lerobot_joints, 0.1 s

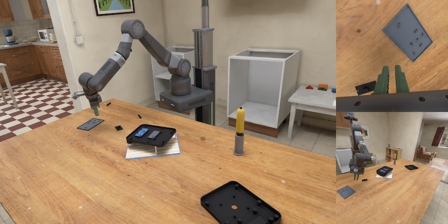R joints -11 57 67 -17 66 26, 656 -13 106, -9 -28 -96, -12 -95 29, 11. Torso joints 449. Base. Camera 931 1305 630, -46 -79 -40, -85 53 -8
{"j1.pos": -10.5, "j2.pos": 56.8, "j3.pos": 67.1, "j4.pos": -16.9, "j5.pos": 65.6, "j6.pos": 26.1, "grip.pos": 10, "t1.pos": 448.9, "forward.pos": 0.0, "left.pos": 0.0, "turn_left.pos": 0.0}

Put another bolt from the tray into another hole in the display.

{"j1.pos": -6.7, "j2.pos": 57.4, "j3.pos": 65.5, "j4.pos": -14.5, "j5.pos": 63.8, "j6.pos": 29.4, "grip.pos": 10, "t1.pos": 448.9, "forward.pos": 0.0, "left.pos": 0.0, "turn_left.pos": 0.0}
